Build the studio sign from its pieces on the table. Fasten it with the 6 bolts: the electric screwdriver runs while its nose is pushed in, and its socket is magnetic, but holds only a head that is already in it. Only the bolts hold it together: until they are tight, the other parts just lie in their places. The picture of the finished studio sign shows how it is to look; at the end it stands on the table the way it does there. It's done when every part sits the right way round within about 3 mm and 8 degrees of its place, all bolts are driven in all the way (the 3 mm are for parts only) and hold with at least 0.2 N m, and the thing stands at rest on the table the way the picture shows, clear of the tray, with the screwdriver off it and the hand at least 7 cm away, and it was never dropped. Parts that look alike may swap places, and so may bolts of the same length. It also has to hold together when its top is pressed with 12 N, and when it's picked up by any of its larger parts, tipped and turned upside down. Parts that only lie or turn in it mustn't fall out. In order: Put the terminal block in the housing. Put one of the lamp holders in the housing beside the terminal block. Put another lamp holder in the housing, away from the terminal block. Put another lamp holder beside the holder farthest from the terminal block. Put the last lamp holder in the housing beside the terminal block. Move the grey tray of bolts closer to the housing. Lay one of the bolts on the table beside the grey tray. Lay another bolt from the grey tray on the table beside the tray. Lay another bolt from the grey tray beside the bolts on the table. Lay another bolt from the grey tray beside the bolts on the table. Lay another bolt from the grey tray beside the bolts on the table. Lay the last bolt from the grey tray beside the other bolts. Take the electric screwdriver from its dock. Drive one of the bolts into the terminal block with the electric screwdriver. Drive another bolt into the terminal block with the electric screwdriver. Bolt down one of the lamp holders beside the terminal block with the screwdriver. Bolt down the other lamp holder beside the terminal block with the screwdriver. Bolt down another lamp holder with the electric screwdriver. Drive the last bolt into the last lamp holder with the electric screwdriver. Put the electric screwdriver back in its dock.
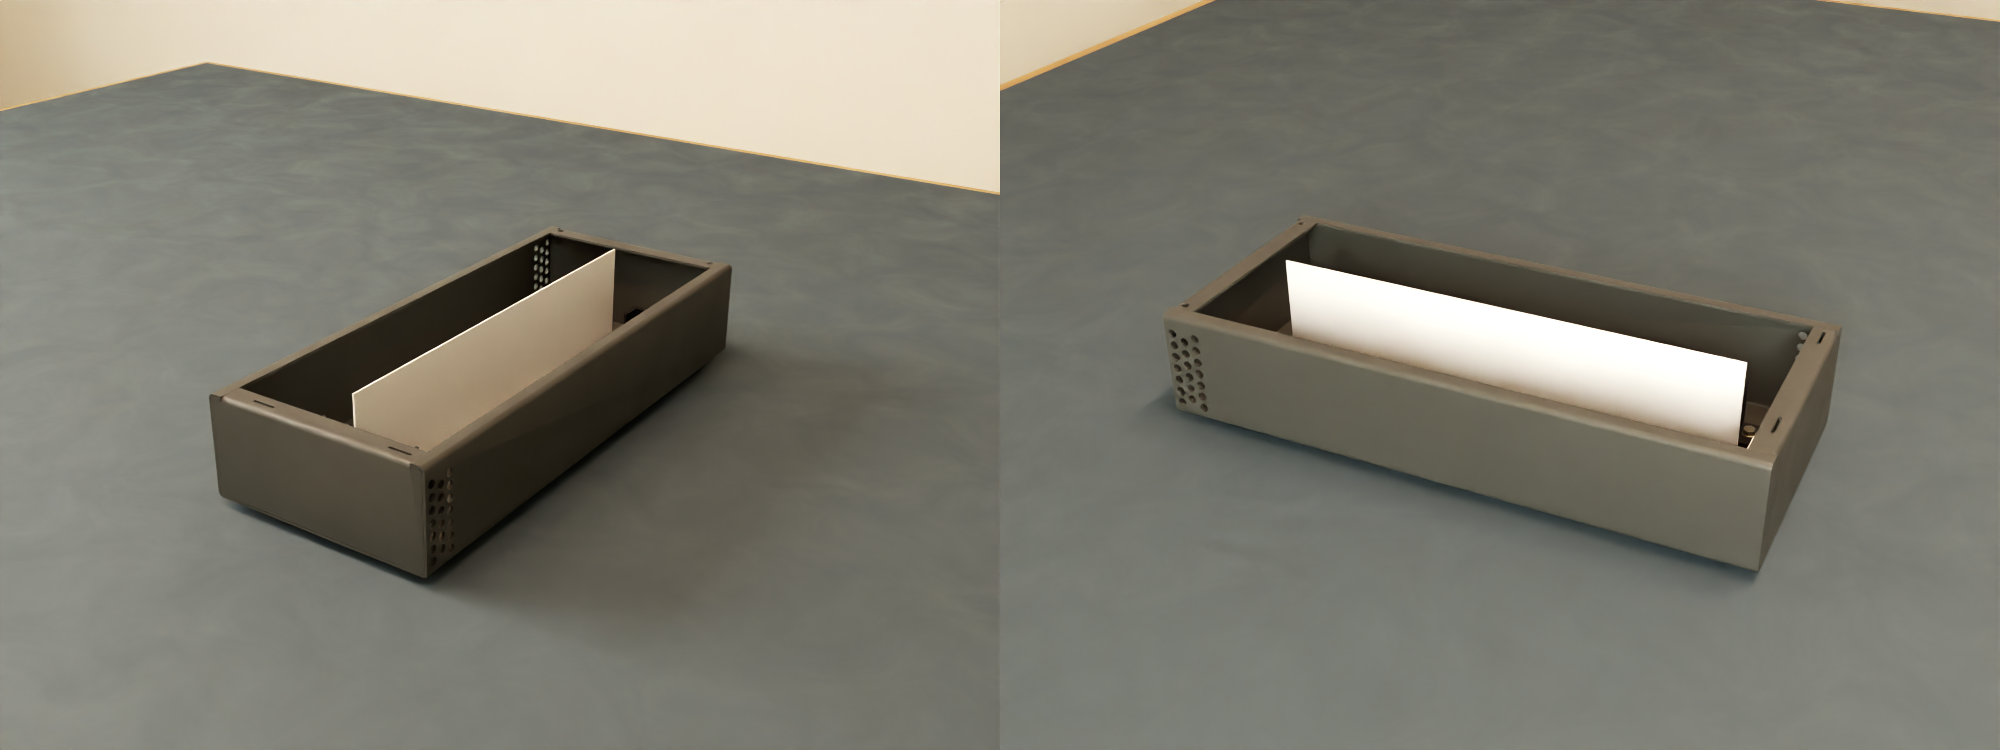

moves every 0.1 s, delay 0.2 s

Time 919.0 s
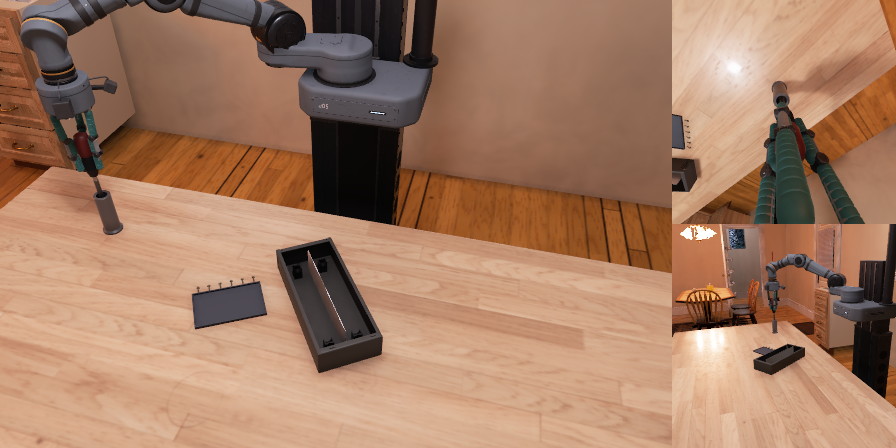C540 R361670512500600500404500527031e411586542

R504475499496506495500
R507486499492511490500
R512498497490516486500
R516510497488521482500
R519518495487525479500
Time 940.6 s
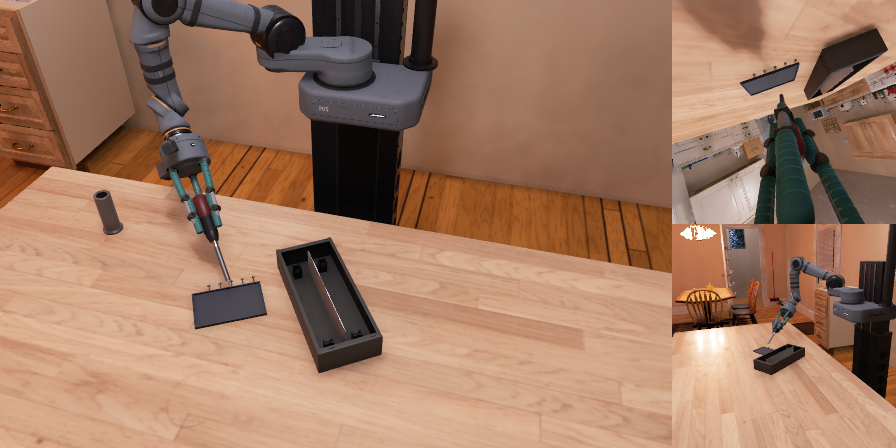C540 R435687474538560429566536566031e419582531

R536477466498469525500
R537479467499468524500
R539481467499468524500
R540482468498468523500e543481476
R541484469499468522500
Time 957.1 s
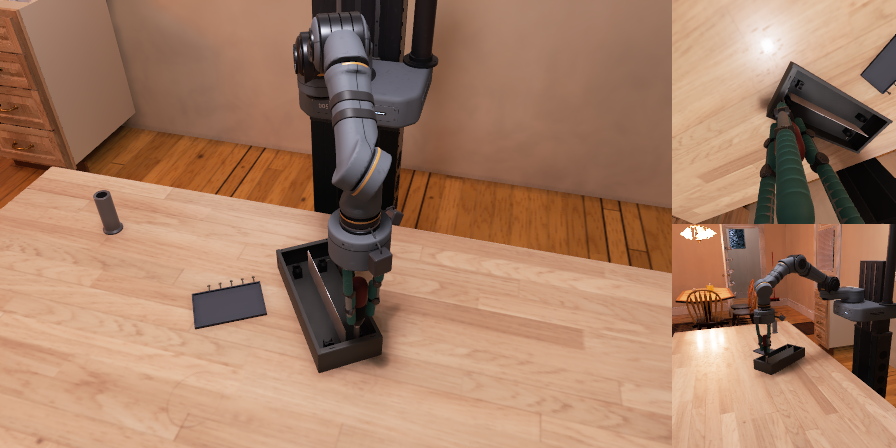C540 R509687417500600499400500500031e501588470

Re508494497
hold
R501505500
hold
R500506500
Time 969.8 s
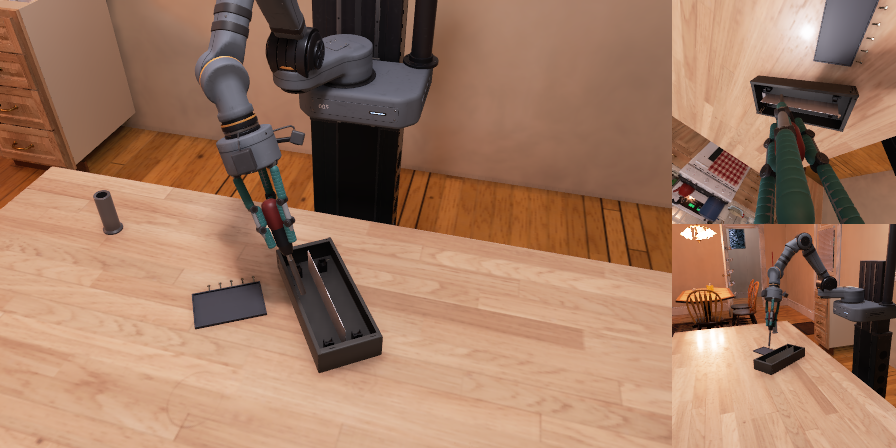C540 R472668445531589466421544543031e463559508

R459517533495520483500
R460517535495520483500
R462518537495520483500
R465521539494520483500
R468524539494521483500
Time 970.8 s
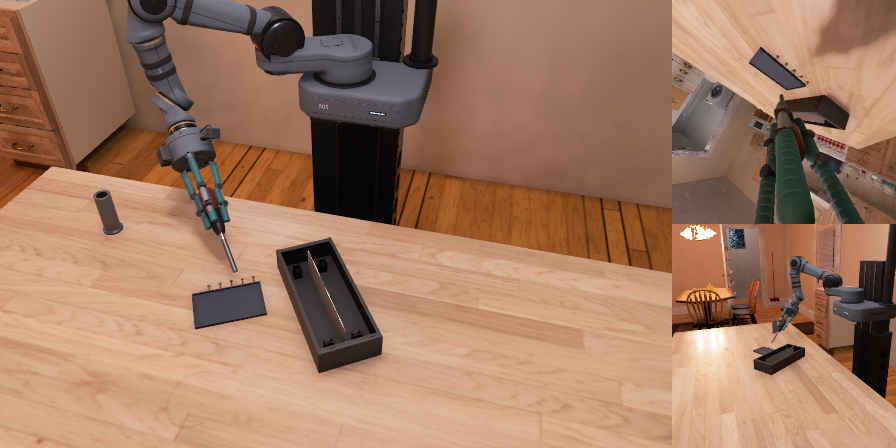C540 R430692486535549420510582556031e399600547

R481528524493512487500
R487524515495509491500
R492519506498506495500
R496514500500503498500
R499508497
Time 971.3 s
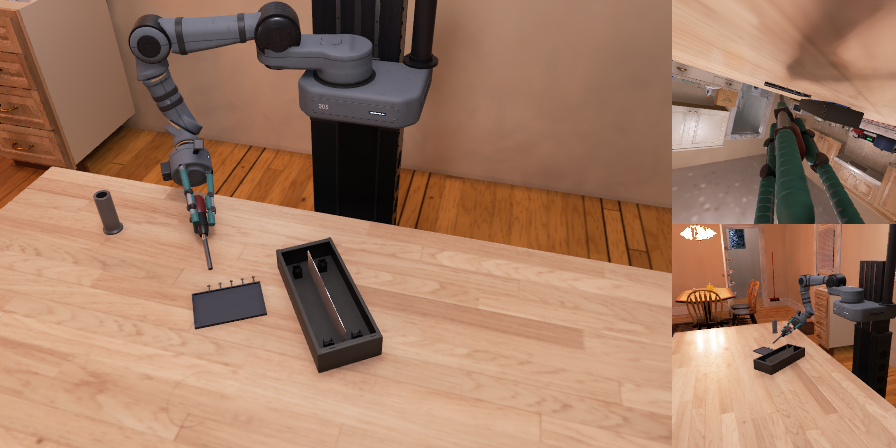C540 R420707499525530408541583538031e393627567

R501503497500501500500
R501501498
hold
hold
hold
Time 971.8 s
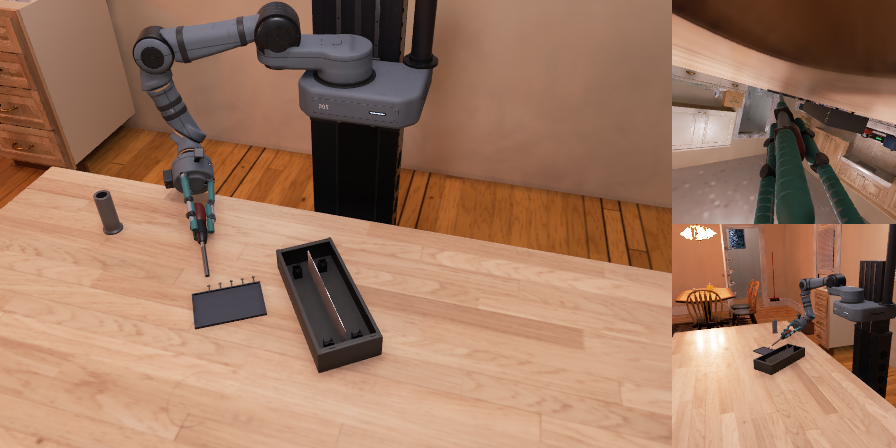C540 R420710498523530407543582537031e394630566

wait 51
R500500498
R500501496500500499500
R501502494
R502502493500500499500
R502502492
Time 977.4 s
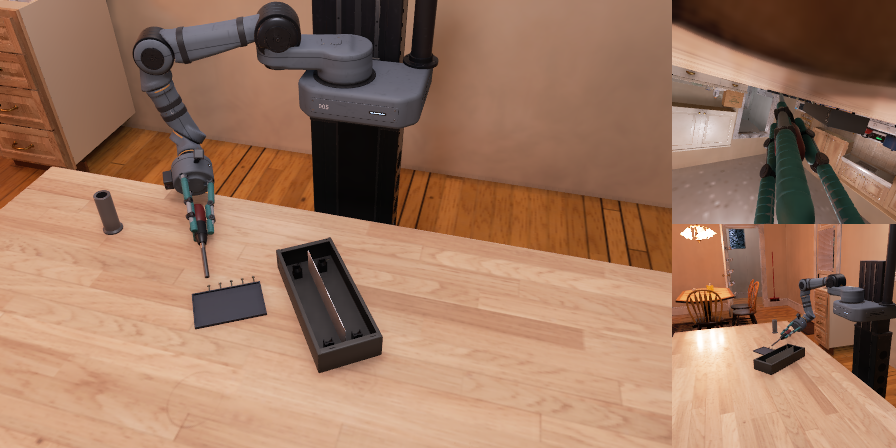C540 R420710497524529407544582537031e394630564

R502501493
R502501494
R502500495
R502500495501500500500
R502499495
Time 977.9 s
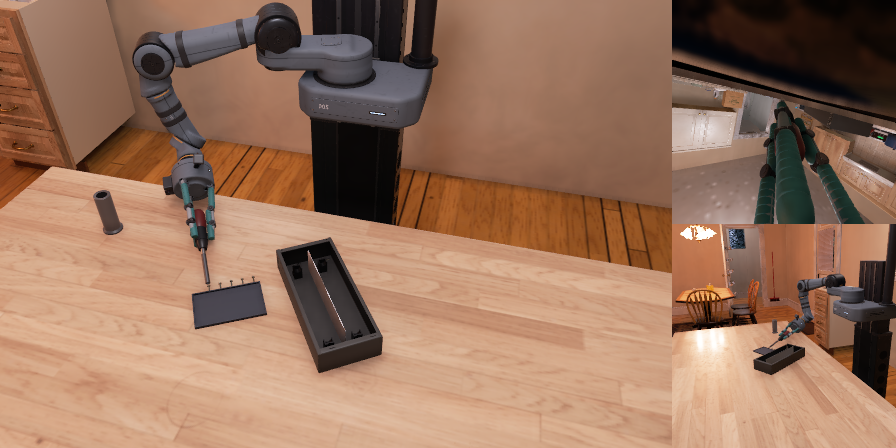C540 R421711493524529407544582537031e394632560

R502500496
R501501497
R501501497
hold
R501500497501500500500
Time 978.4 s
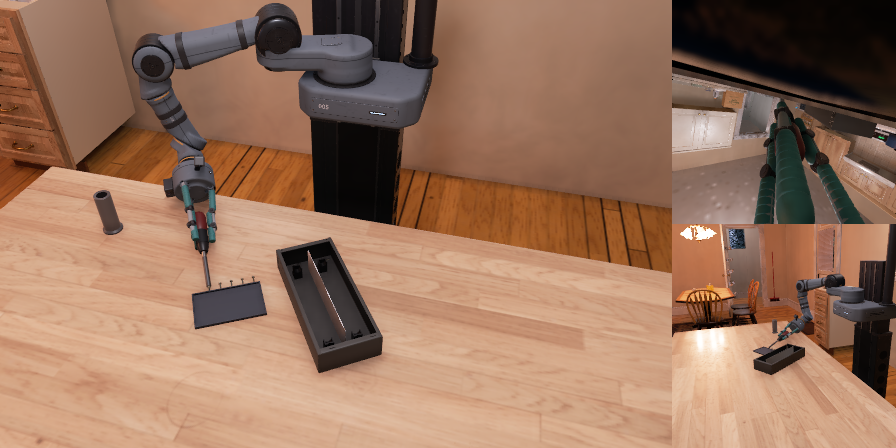C540 R421711491524529407545581537031e395632558

hold
hold
R500500499
R500499500
R500498503
R498497508
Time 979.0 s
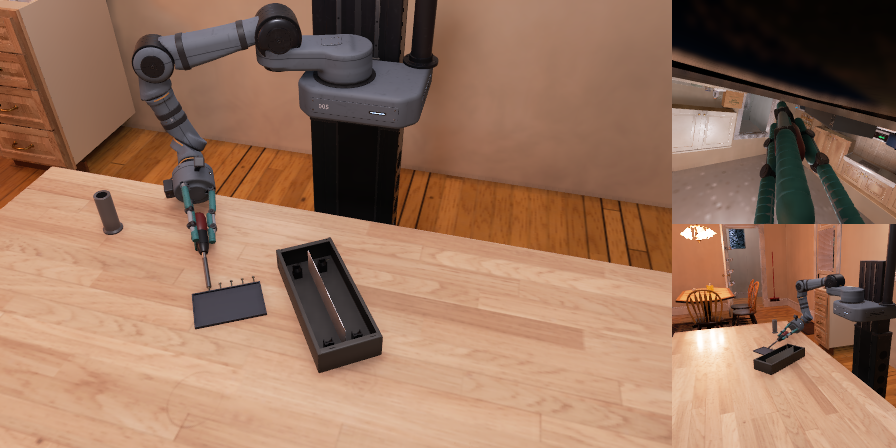C540 R422711491524529407545581537031e395631557

R497497513
R497497513
R497498510
R499499506
R499499502
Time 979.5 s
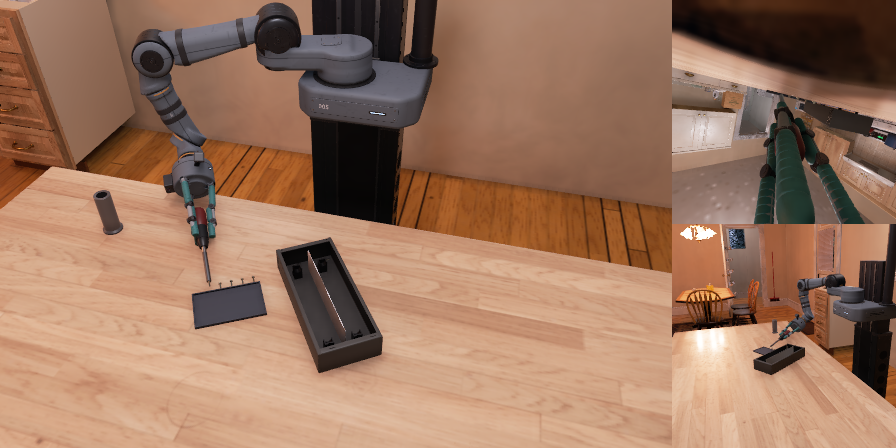C540 R421710495524530408545581538031e394630562

hold
hold
hold
hold
hold
hold
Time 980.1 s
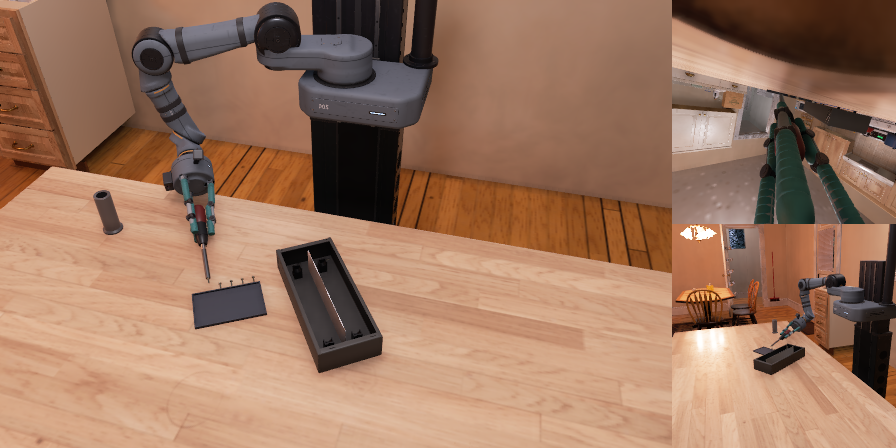C540 R420710496524530408545581538031e394630564

hold
hold
hold
hold
hold
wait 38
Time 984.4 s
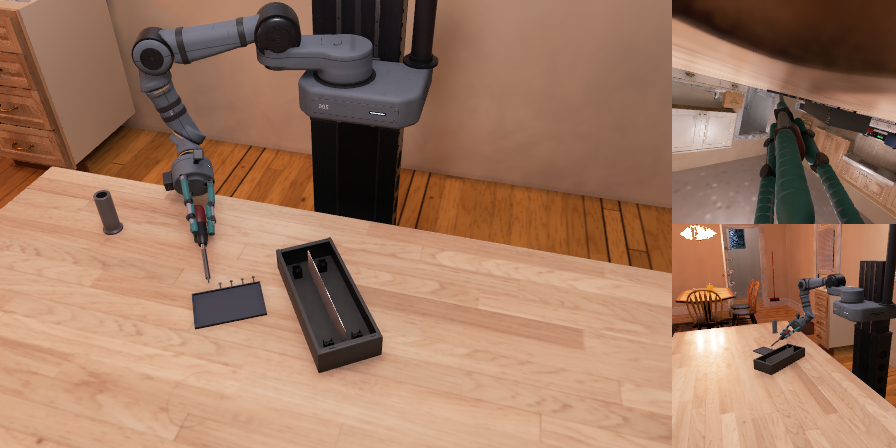C540 R420710496524530408545581538031e394630564

R501498500
R501495499
R502491497501498502500
R506484492502496504500
R511477485504493507500
R517472478507489511500
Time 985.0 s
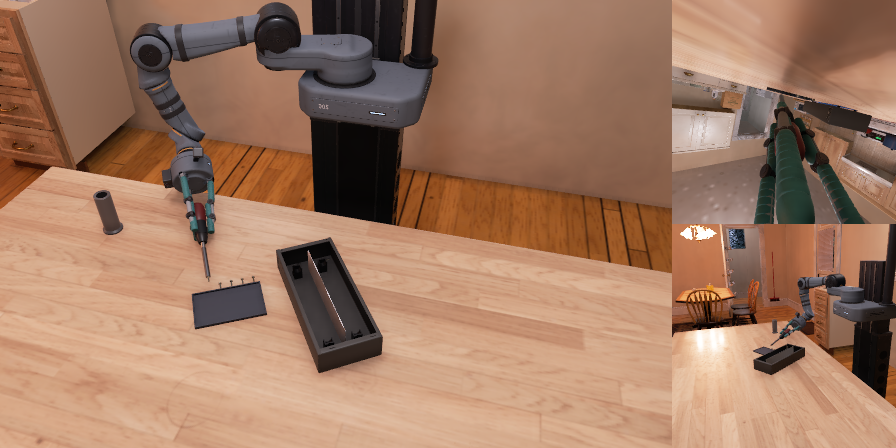C540 R421706495525532409541582540031e393624561

R522469473508485515500
R526467468508482517500
R527468465507481517500
R528472463507480517500
R530474462506479517500
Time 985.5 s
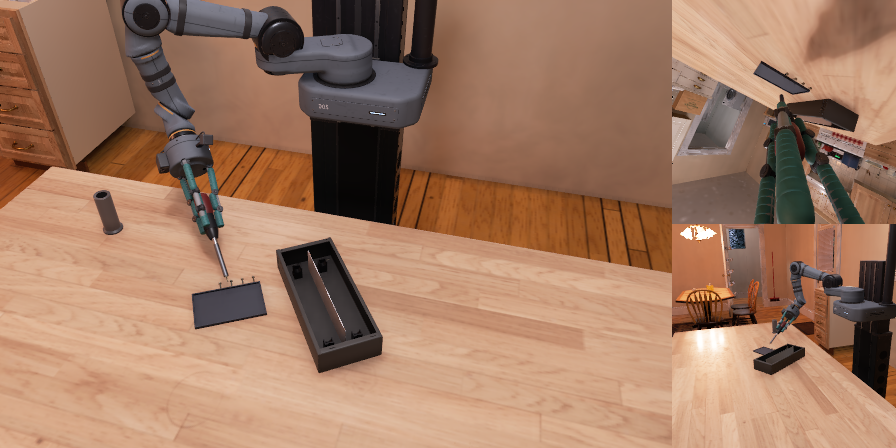C540 R433690480536554424505580559031e406591536

R531475461505479517500
R532477462505479517500
R532479462505479518500
R533480463504479518500
R534482466504480517500
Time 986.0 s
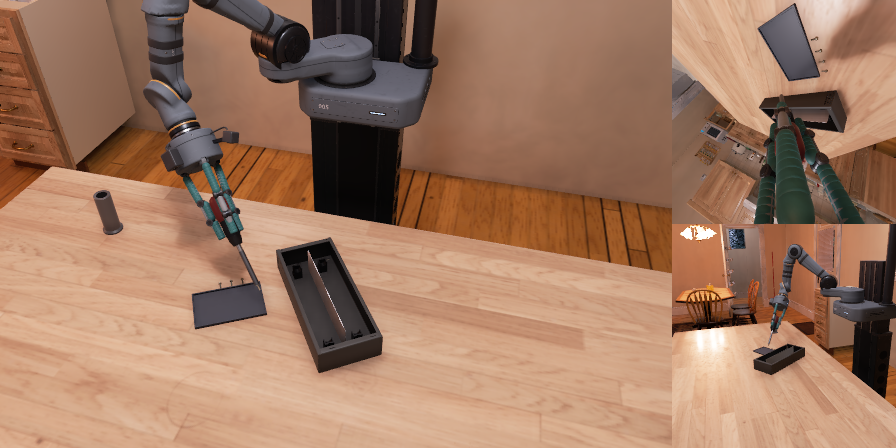C540 R449678460541575448455566560031e435569516

R535483469504480517500
R538483469504480516500
R540484467505481516500
R540487467506482516500
R541490466506482516500
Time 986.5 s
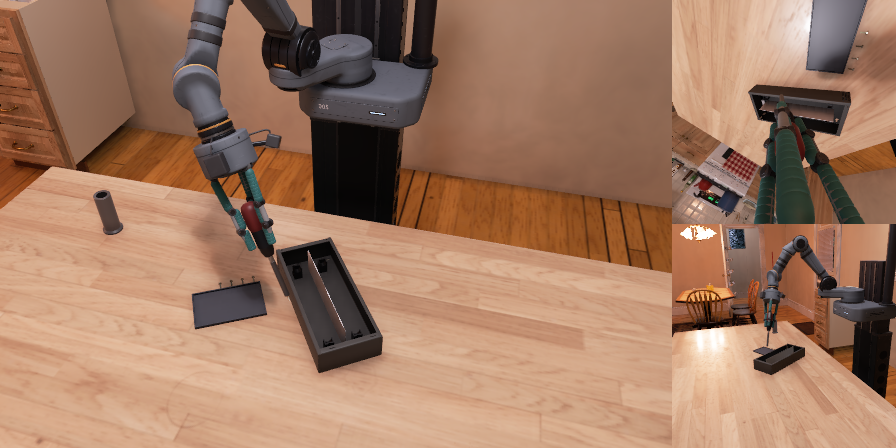C540 R469669442530590469418541540031e462561504

R542491466506483515500
R541493466507483514500
R540496469508484513500
R536502472508486512500
R529508476507488510500
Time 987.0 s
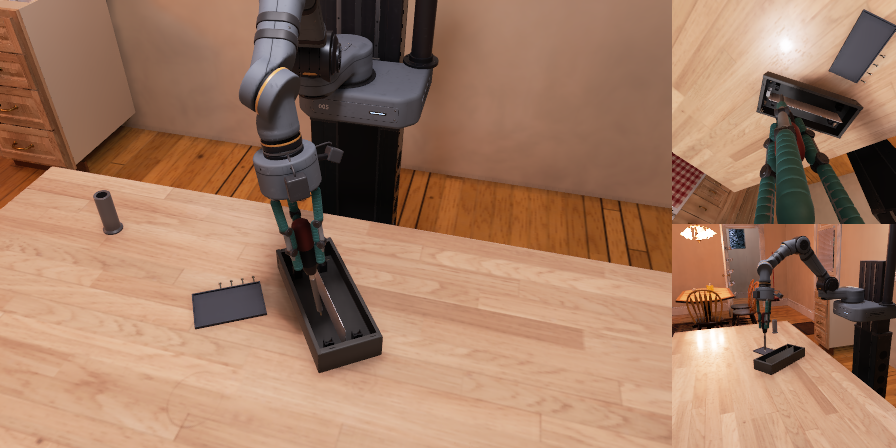C540 R491664424511599490402513514032e486567486

R521515482505491507500
R512522489502495504500
R505525495500498501500
R500523498500499500500
R499517499
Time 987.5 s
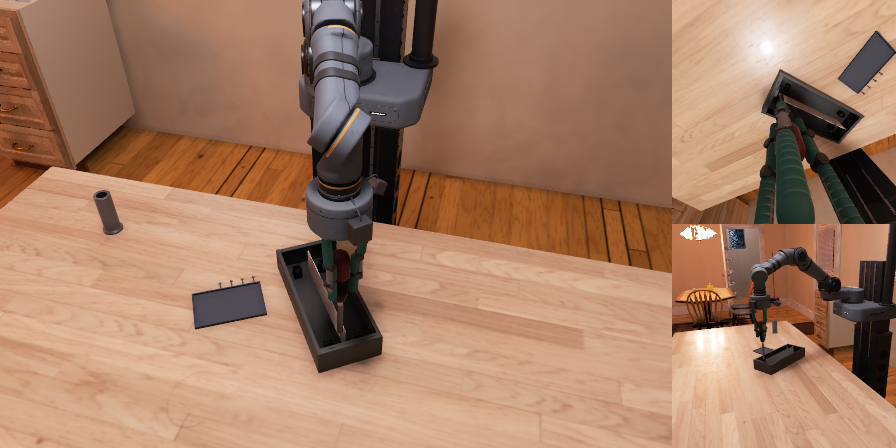C540 R501674415500600499400500501032e498580472

R500511499
R500505500
R500502501
hold
hold
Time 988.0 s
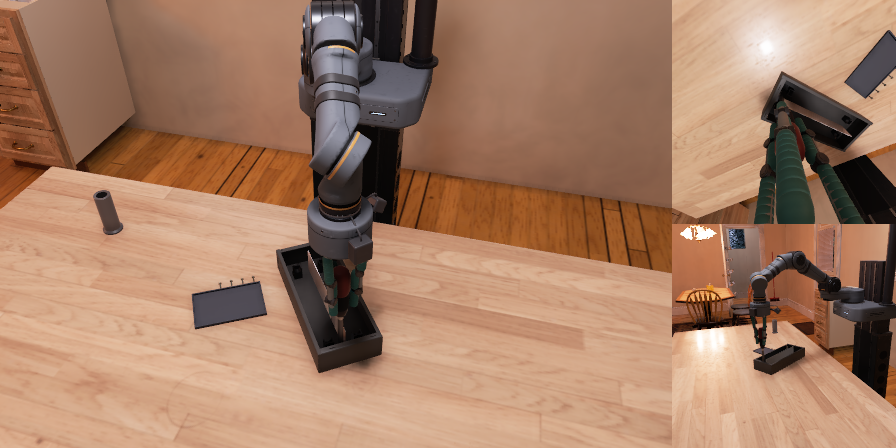C540 R501679415500600499400500501032e498583471

hold
hold
hold
hold
hold
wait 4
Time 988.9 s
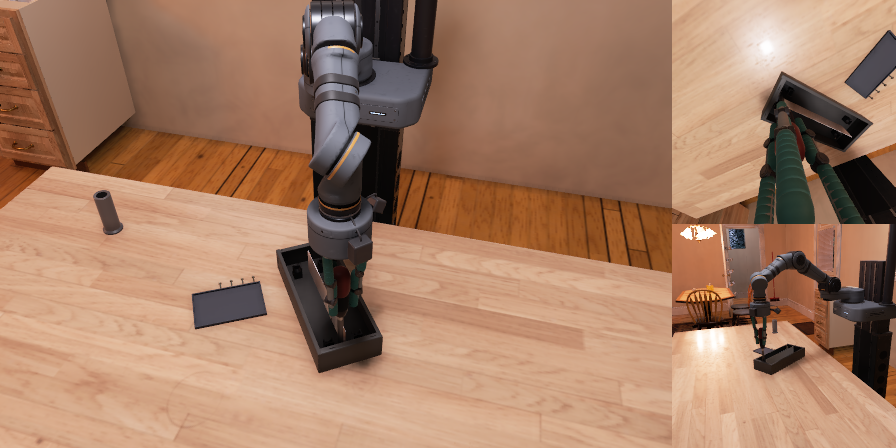C540 R501680415500600499400500500032e498583471

hold
hold
hold
hold
hold
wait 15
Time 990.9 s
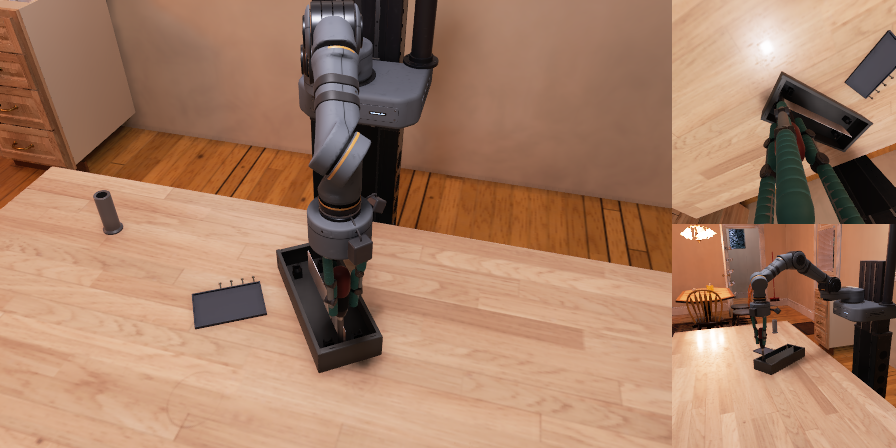C540 R501680415500600499400500500032e498583471

hold
hold
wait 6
R500500500
R500501499
R500503499
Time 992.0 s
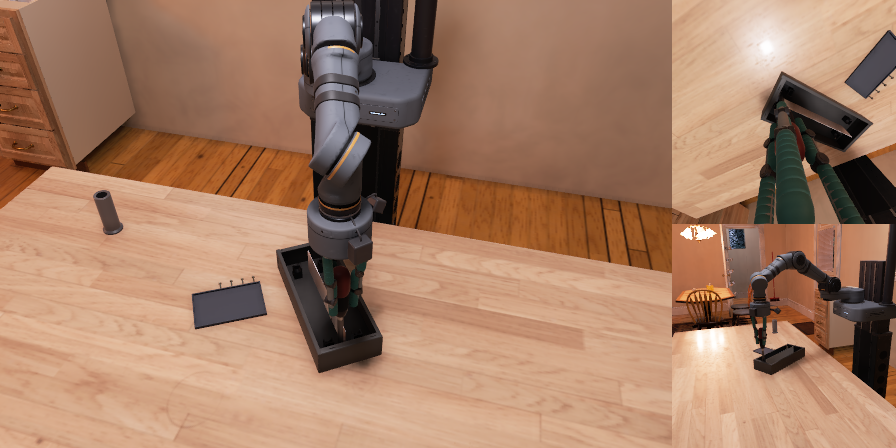C540 R501680415500600499400500500032e498583470

R500504499
R501505499
R502505499
R502505499
R501504500
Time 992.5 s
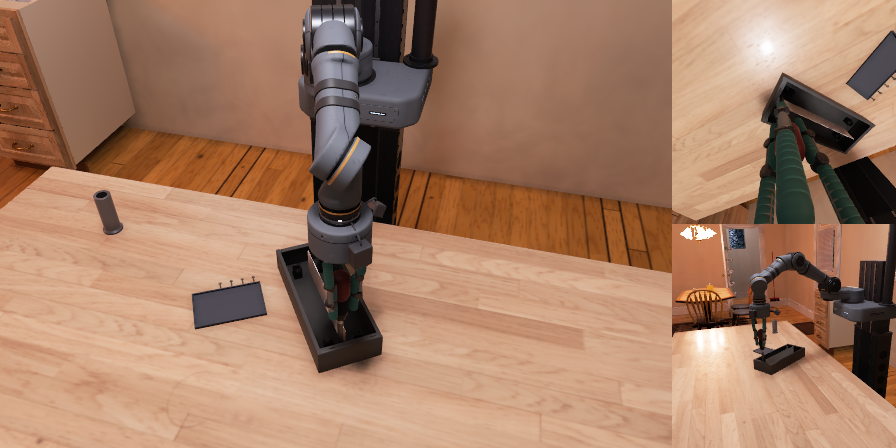C540 R501682414500600499400500500032e498585470

R500503500
R500502500
R500499500
hold
hold
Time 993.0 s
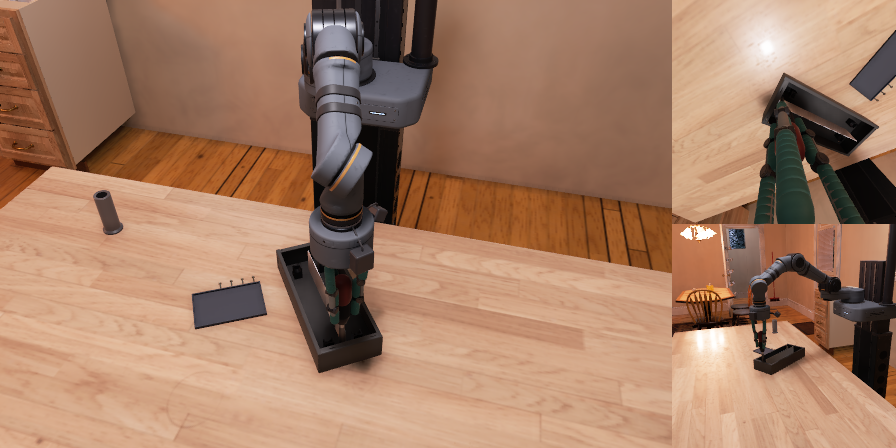C540 R502684414500600499400500500032e499586469

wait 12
R500500500
hold
R499500499
hold
R499500498
R499499498
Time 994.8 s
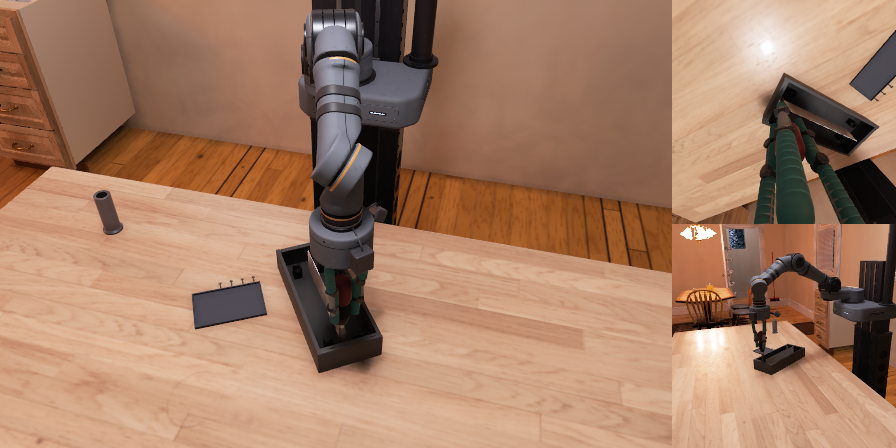C540 R501684414500600499400500500032e499586469

R499499499
R500499500
R501499501
R501499502
hold
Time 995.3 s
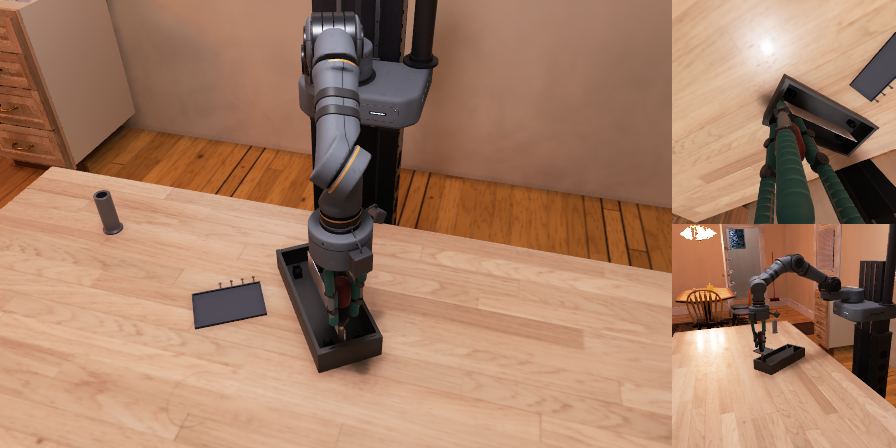C540 R501684414500600499400500500032e499587469

hold
hold
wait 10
R500500500
R500501500
R500503500
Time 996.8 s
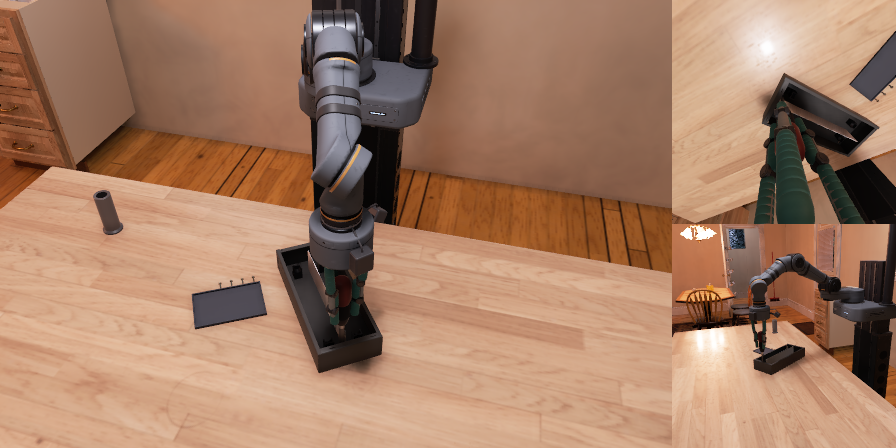C540 R501684414500600499400500500032e499586469

R500503500
R500503500
R500502500
R500499500
hold
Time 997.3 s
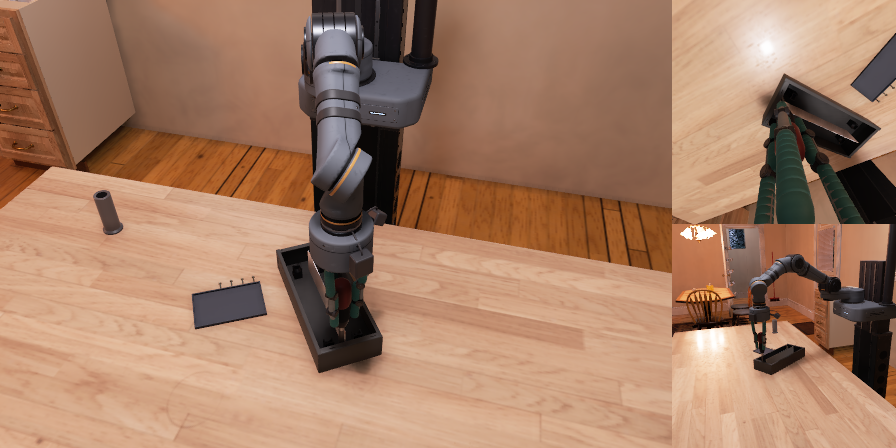C540 R501685414500600499400500500032e499587468

hold
hold
hold
hold
hold
hold
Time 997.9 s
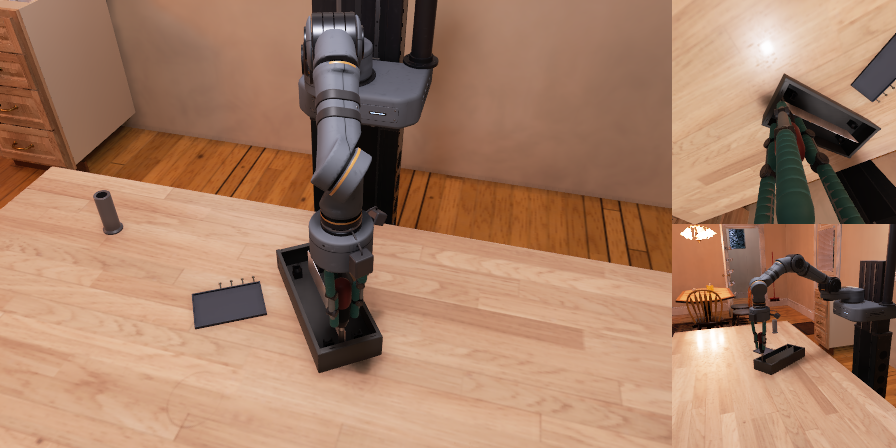C540 R501685414500600499400500500032e499587468

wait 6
R500501500
R500503500
R500506500
R500506500
hold
R500504500
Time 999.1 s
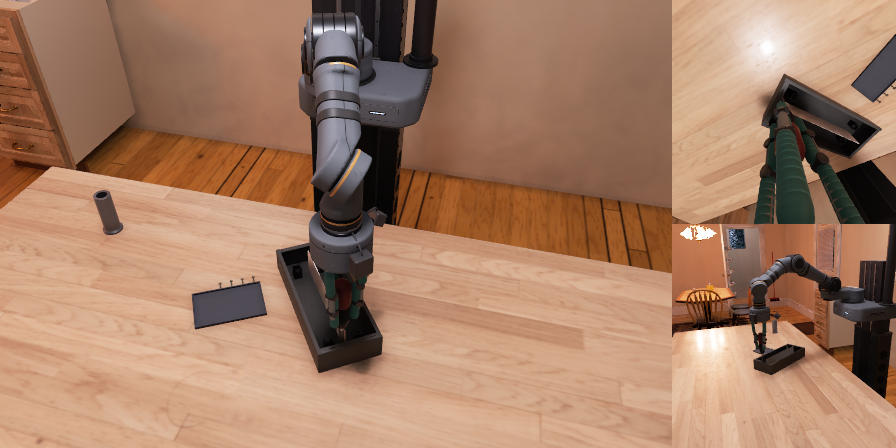C540 R501686414500600499400500501032e499587468

R500505500
R500506500
hold
hold
R500505500
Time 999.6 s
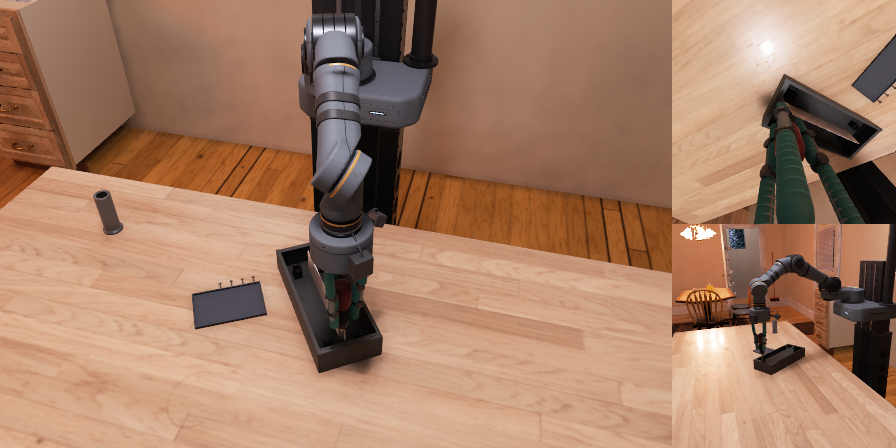C540 R501686414500600499400500501032e499588468

hold
R500505500
R500506500
hold
hold
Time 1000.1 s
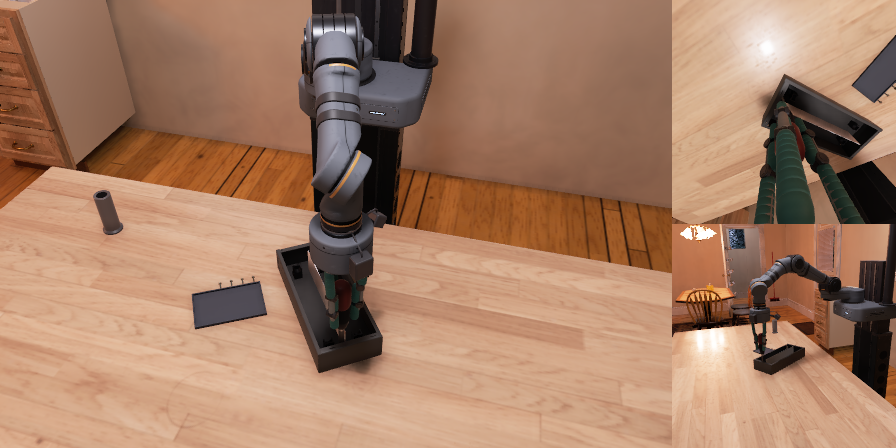C540 R501687414500600499400500501032e499588468

hold
hold
R500506500
hold
hold
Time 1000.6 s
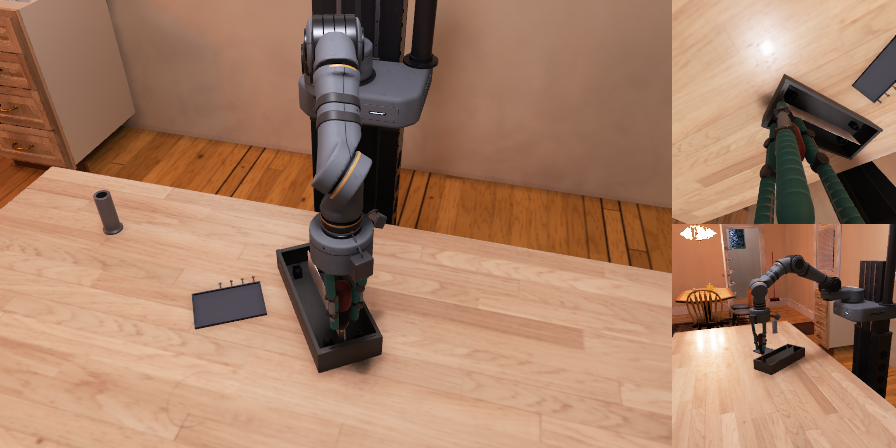C540 R501687414500600499400500500031e499588468

hold
R500506500
hold
hold
hold
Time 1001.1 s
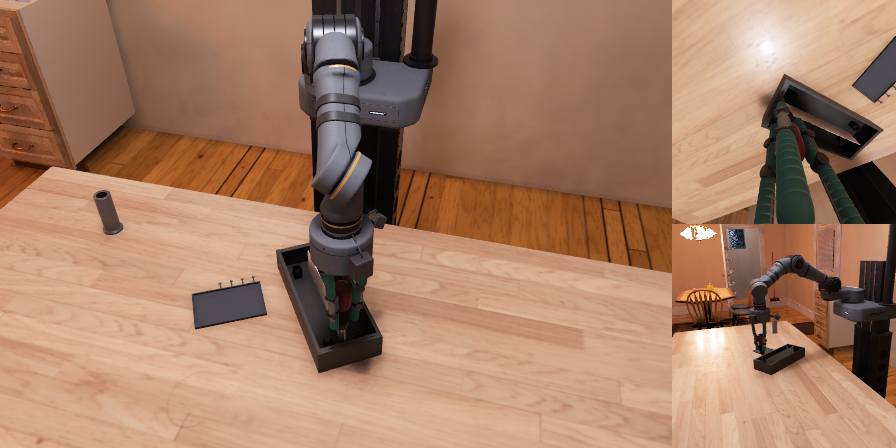C540 R501687414500600499400500501031e499588468

R500506500
hold
R500506500
hold
hold
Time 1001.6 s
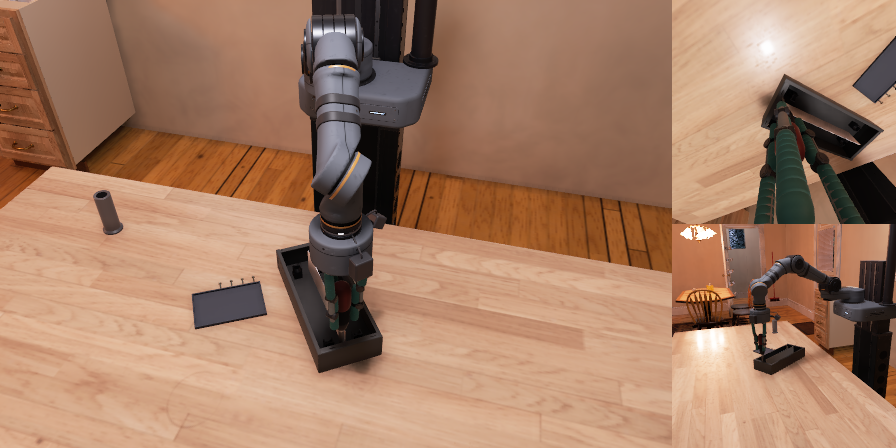C540 R501687414500600499400500501031e499588468

R500506500
hold
hold
hold
hold
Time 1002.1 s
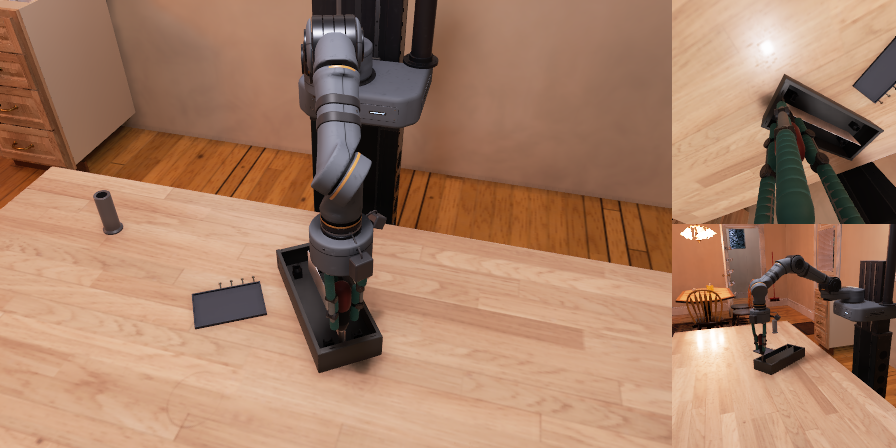C540 R501687414500600499400500501031e499588468

hold
R500507500
hold
R500506500
hold
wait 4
